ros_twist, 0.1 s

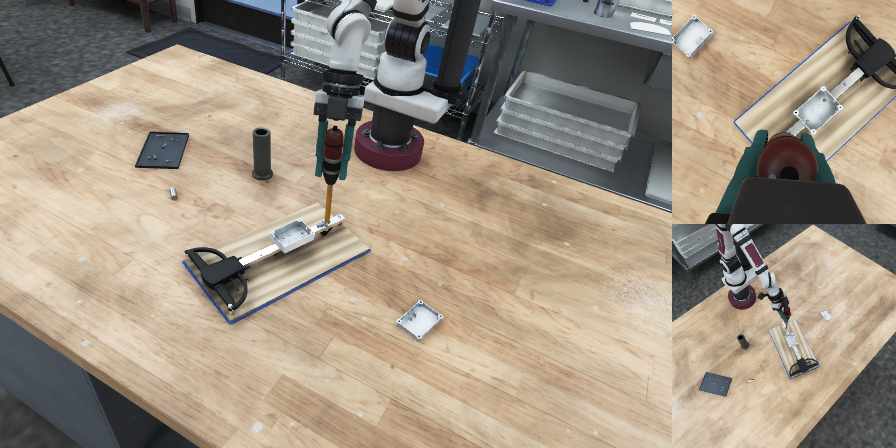R 367 35 925, 32 13 -94, 37 -93 0, 32. Camera 1030 378 1448, -68 -33 -66, -50 86 8

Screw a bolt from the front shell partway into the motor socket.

twist: {linear: {x: 0.009, y: 0.002, z: -0.012}, angular: {x: 0.00, y: 0.00, z: 0.00}}
gripper: {position: 0.000}
